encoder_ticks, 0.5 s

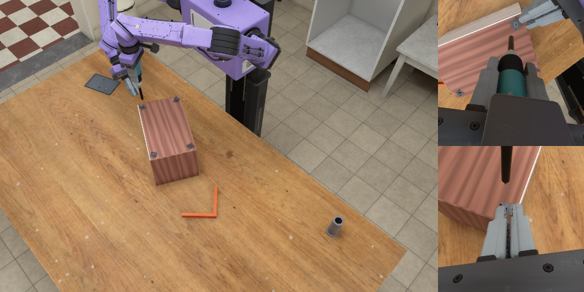R joints 114 59 56 120 -41 -36 127, 456 -73 1002, 12 74 -66, 98 1 19, 8. L joints 132 10 67 86 -17 -98 37, 456 -24 1130, 0 0 -100, -84 -54 0, 31. Torso joints 766. Base. Camera 929 951 2122, -39 -44 -81, -74 67 0
3347,2715,2685,3418,1578,1634,3498,8,3552,2158,2807,3031,1852,932,2470,31,766,0,0,2048

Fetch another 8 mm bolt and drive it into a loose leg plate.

3401,2885,2599,3459,1305,1464,3208,9,3537,2142,2775,3074,1805,1020,2512,0,767,0,0,2048
